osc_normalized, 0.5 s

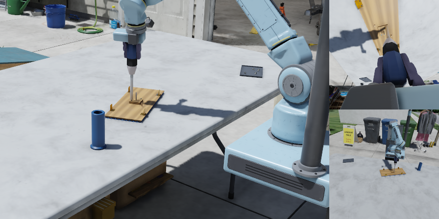R 634 65 187, 7 -16 -98, 93 37 0, 33. Base. Camera -467 1405 680, 55 -75 -37, -80 -60 4

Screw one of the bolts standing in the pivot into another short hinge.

[0.001, -0.001, 0.048, 0.000, 0.000, 0.000, 1.00, 0.000, 0.000, 0.000]
